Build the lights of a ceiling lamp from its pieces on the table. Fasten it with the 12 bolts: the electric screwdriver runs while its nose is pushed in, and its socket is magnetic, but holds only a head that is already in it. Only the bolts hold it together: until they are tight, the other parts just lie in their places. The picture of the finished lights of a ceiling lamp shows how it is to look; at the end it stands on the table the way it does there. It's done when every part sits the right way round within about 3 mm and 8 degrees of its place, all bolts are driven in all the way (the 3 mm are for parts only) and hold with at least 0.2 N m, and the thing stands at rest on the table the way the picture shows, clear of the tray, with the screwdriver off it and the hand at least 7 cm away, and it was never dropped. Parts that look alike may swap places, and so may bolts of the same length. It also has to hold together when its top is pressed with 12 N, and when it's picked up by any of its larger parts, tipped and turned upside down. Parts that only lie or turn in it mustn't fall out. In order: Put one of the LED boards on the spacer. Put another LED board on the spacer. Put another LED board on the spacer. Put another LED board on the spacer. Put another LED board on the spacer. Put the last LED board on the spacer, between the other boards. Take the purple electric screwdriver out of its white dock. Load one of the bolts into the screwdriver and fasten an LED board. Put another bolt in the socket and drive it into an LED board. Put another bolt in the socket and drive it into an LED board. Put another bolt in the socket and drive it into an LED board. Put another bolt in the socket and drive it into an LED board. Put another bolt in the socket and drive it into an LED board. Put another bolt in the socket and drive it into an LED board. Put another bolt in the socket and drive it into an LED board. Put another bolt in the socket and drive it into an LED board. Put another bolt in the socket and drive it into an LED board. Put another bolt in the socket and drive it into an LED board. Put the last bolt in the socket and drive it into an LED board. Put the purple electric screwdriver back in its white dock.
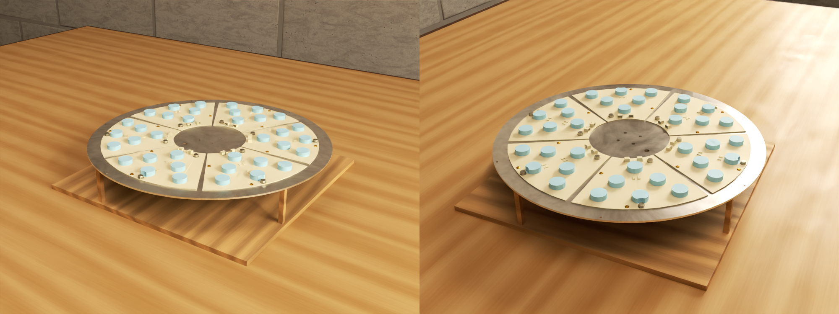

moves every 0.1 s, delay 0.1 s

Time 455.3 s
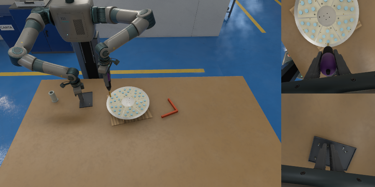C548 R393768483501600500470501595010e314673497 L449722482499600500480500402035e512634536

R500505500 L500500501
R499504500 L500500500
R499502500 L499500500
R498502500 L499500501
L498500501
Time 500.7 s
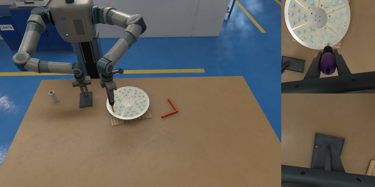C548 R398769498500600500597501525012e314686499 L456724450500600499550500414035e497636522

R499498501500461500500 L499505501
R499498501500460500500 L499505501
R499498502500460500500 L499505501
R499499502500460500500e502491499
R499499502500460500500 L499505501
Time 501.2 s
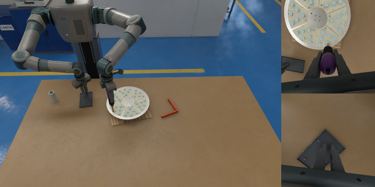C548 R398768499500600499566501575012e315682498 L456725450500600500550500414035e497637522

R499499501500460500500
R499499502500460500500 L499505501
R499499501500460500500
R498499501500460500500 L499505500
R498499501500460500500e501492498
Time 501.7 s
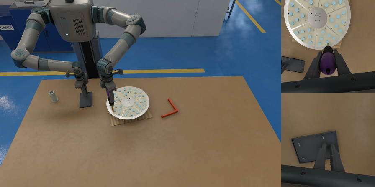C548 R398768499500600499510501599012e316678498 L456725450500600500550500414035e497637522

R498499502500460500500 L499505501
R499499502500460500500
R500499502500460500500
R499499501500459499500 L499505501
R499499501500459499500e501493499
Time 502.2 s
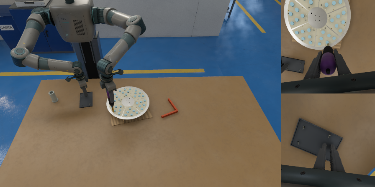C548 R397768500500600499451501587012e316675497 L456726450500600500550500414035e497637522

R498499501500460500500
R499500501500460500500
R499500502500460500500
R499500501500460500500
R498499501500460500500
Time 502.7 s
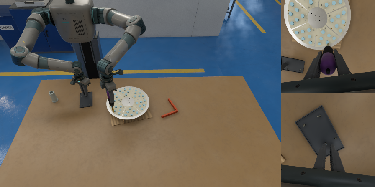C548 R397769500501600500409501542012e317673497 L456726450500600500550500414035e497638522

R499499501500460500500e502494500
R499500502500460500500
R499500502500460500500 L499503501
R498503502500469500500 L499489501
R498505501500482500500 L499468500
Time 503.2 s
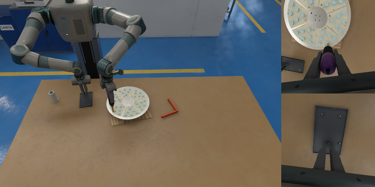C548 R397769500500600500402500482012e318670497 L456726450500600500551500414035e497637521

R498506500 L498464499
R499504501500498499500 L496471500
R499502501
R499501501
R499501501500500500500
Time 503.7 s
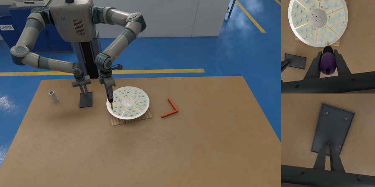C548 R396771500501600501404501471012e318671497 L455716449500600500550500414035e497633523

hold
hold
L498497501
hold
hold
hold
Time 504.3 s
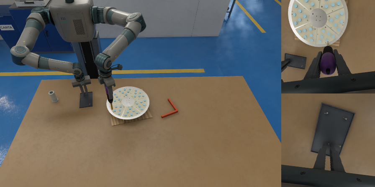C548 R396771500501600500404501471012e318671497 L455716449500600500550500414035e497633523

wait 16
R499500501500500500497
R499500501500500500505
R499500501500500500505
R499500501500500500505
R499500501500500500505
R500500502500500500505
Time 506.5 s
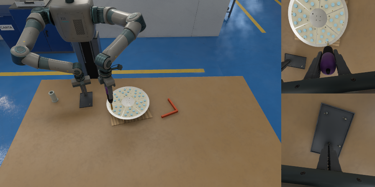C548 R396771500500600500404501471003e318671497 L455716449500600500550500414035e497633523

hold
hold
R499500501
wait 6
R499499501
R500497501
R500494501
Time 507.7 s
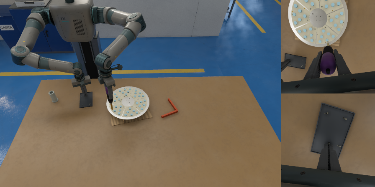C548 R396771500500600500404500471002e318671497 L455716449500600500550500414035e497633523

R500490501
R500489501
R499490501
R499493501
hold
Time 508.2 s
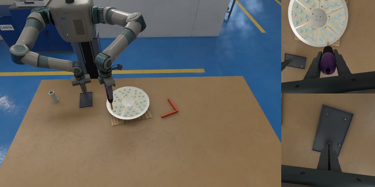C548 R397768500500600500404500471002e318669497 L455716449500600500550500414035e497633523

hold
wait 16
R500494501499500499500 L496495505
R501488500498499498500e498491499 L492491509e497494501
R507481497494495495500 L485486516502503502500
R514477494489492491500 L479482523505507505500
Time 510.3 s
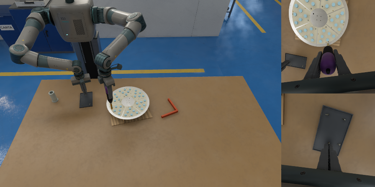C548 R397766500501600500404501471002e317668496 L454716450500600500550500414035e497632523

R523476489483487487500 L477481526509514510500
R529477485477484484500 L478482524513520515500
R534479483473482482500 L480484520515525521500
R537479482471482482500 L481487517515527524500e491525485
R536479483473484484500 L481493517513525524500
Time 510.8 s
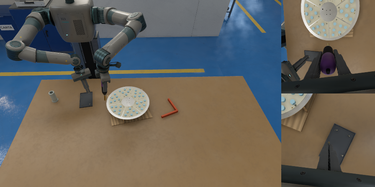C548 R407756494522594475413507452002e315662496 L446708460485598516528520406035e497634523

R534481485476487487500 L479499518511522523500
R528485488482491491500 L481507519508517518500
R521488491489495495500 L484514517505512513500
R513492494 L488516514503506508500
R506496498498499499500 L491513510e499510498
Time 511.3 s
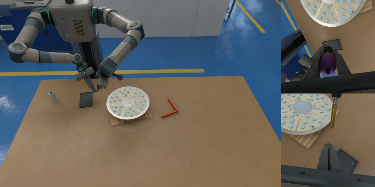C548 R421749487543577453424502435002e317666496 L438710467465585539489538408035e496645519

L495506506
L497501503
hold
hold
hold
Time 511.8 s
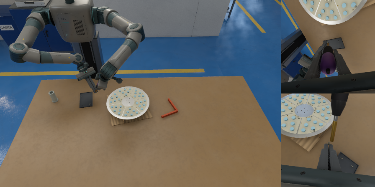C548 R423749486544576452425502434002e318666496 L436714469463583541486539409035e496647519

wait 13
R497496499
R494493498
R494492498
R496493499500500501500
R499495500
hold
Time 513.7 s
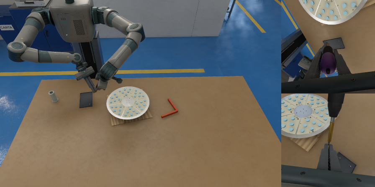C548 R421747485544576452425502434002e316664496 L436714469463583541486539409035e496647519

hold
hold
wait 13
R499498500
hold
hold
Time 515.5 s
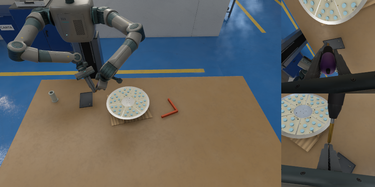C548 R422746485543576452425501434002e317663496 L436714469463583541486539409035e496647519

hold
R499498500
R500498500
R500497500
L499498502
R500497500
R499498501
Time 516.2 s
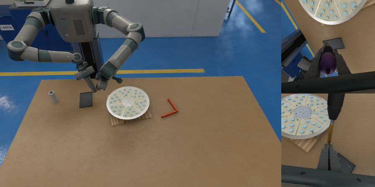C548 R422745485543576452425501434002e317663496 L436714469463583541486538409035e496647519

hold
hold
hold
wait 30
R499498501500500499514
R499499500500500499510
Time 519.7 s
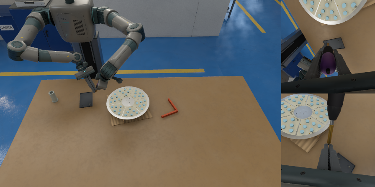C548 R422745485543577452425501434002e317662496 L436714469462583541486539409035e496647519

hold
R499500501
hold
R496499505501501500500 L501494499
R491498509502503499500 L504490496
R484499512507509497500 L509487491499500499500
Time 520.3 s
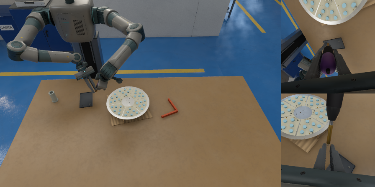C548 R422745485543576452425502434012e317663496 L436714469463583541486539409035e496647519

R478503513515518495496 L516487487497500498500
R476507512521526493500 L524490484495500496500
R479509510523530493500 L531494482493500494500
R481510509523532493500 L535497482492500493500e498493500
R483510507522532494500 L537498483491500491500
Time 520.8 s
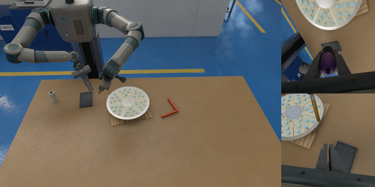C548 R413747489537583459410520460006e310668497 L445710463466587537488534407035e496645519

R482510506521533495500 L538498485490500490500
R482509505520534496500 L536497486490500490500
R483510506519535497500 L535498486489500490500
R483510505519535498500 L534499484489500490500e505492505
R484511505518535499500 L534501483489500490500
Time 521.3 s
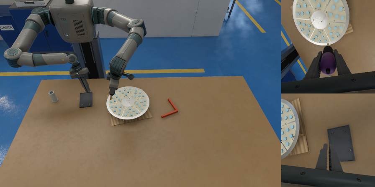C548 R406752492526592471407532518006e306677498 L461710455479595523492522403035e499642522

R484511505517536500500 L534502483490500490500
R485511504515536502500 L535503483490500491500
R485511503514537503500 L536502483490500491500
R485512504513537504500 L536504484491500492500e502502501
R484514505513537504500 L533508485493500493500
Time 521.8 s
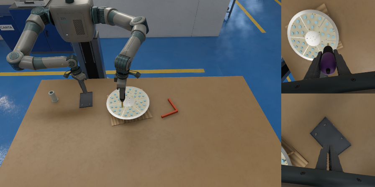C548 R400757494514598485433521571006e306684499 L477712446493599507493507400035e502640525

R483517505512537505500 L526512487495500495500
R483520505510536506500 L517515490
R487520504507528505500 L509516494
R492517504504516503500 L504513498
R496511502 L501508501
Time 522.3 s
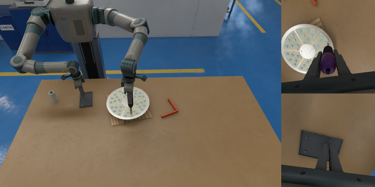C548 R393766495502600498479502598006e307693501 L488719440499600500494500400035e503643525

hold
hold
R499499501500500500500
hold
hold
hold
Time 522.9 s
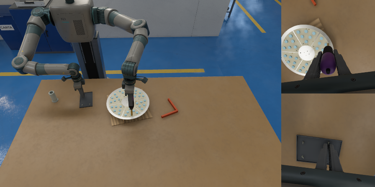C548 R392769496501600500485500599006e307695502 L488721440499600500494500400035e503644524

hold
hold
hold
hold
hold
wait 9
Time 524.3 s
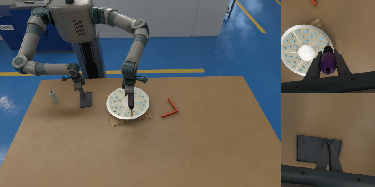C548 R392769496501600500485501599006e308695502 L488721440499600500494500400035e503644524

hold
hold
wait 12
R500501501 L499498501
R500504501500498500500 L499499501
R499505501 L499500502
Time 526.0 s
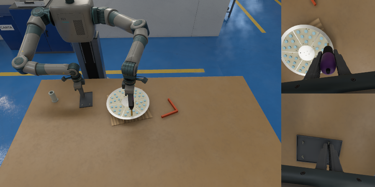C548 R393769496501600500485501599006e308695502 L489722440499600500494500400035e503645524

R499504501 L499500502
R499503501 L499500502
L499500501
R499501501 L499500501
L499500501
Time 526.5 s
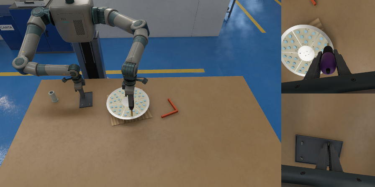C548 R393771496500600500483500599006e308696502 L489723440499600500494500400035e503645524

R499500501 L499500501
L498499501499500500500
hold
hold
hold
